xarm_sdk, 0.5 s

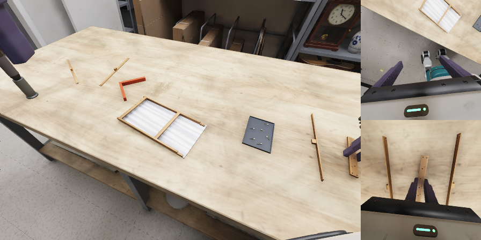R 319 -621 13, 0 0 -100, 67 74 0, 20. L 324 185 416, 0 0 -100, 1 -100 0, 128. Base. Camera 148 -13 481, 66 -11 -74, -16 -99 0
right.set_servo_cartesian([319.0, -620.9, 13.2, -179.8, -0.1, 138.0])
right.set_gripper_position(135)
left.set_servo_cartesian([324.3, 185.2, 415.6, -179.9, 0.0, 0.4])
left.set_gripper_position(850)
base.move(0.0, 0.0, 0.0)

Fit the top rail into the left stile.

right.set_servo_cartesian([318.9, -621.0, 46.1, -179.9, -0.1, 137.9])
right.set_gripper_position(2)
